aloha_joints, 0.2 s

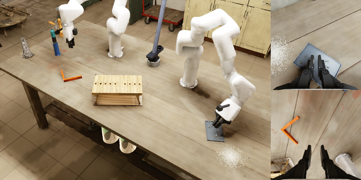R joints -23 -23 -3 144 -1 59 42, 371 -480 200, 0 0 -100, -92 -39 0, 24. L joints -21 20 -42 132 73 59 -143, 383 648 69, 61 -28 -74, -46 -89 -4, 10. Camera 1419 794 1126, -63 -42 -65, -56 83 0
[-0.359, 0.347, -0.728, 2.305, 1.265, 1.037, -2.503, 0.12, -0.398, -0.395, -0.049, 2.513, -0.020, 1.023, 0.733, 0.27]

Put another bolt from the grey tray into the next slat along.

[-0.458, 0.446, -0.715, 2.259, 1.325, 1.147, -2.551, 0.12, -0.398, -0.395, -0.049, 2.513, -0.020, 1.023, 0.733, 0.27]
